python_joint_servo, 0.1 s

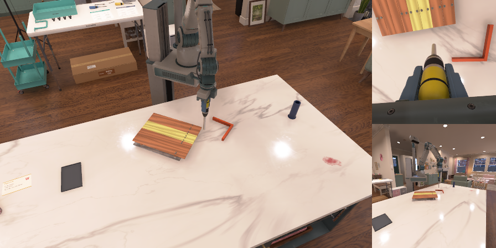R joints 51 28 -6 107 4 45 -56, 330 -401 263, -1 0 -100, 6 100 0, 32. Torso joints 602. Base. Camera 631 -1258 1047, -30 64 -70, 91 42 -1
arm.servo_j([0.891, 0.491, -0.111, 1.874, 0.069, 0.786, -0.980])
arm.gripper.move(0.032)
torso.move(0.602)
base.move(0.000, 0.000, 0.000)

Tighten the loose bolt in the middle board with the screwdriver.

arm.servo_j([1.002, 0.528, -0.109, 1.823, 0.071, 0.800, -1.124])
arm.gripper.move(0.022)
